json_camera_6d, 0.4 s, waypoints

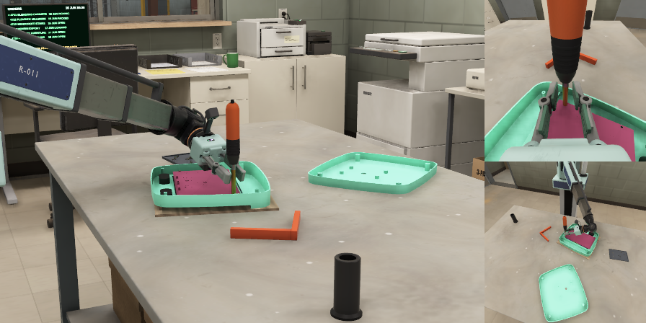R -21 30 1575, 52 52 -68, -84 13 -53, 26. Base. Camera 473, -1 -97 -23
{"arm": {"position": [-0.021, 0.030, 1.575], "rotation": [0.188, -0.843, -0.504, -0.835, 0.133, -0.534], "gripper": 0.026}, "base": [0.000, 0.000, 0.000]}

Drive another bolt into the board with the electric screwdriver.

{"arm": {"position": [-0.022, 0.030, 1.573], "rotation": [0.127, -0.826, -0.549, -0.894, 0.145, -0.424], "gripper": 0.000}, "base": [0.000, 0.000, 0.000]}
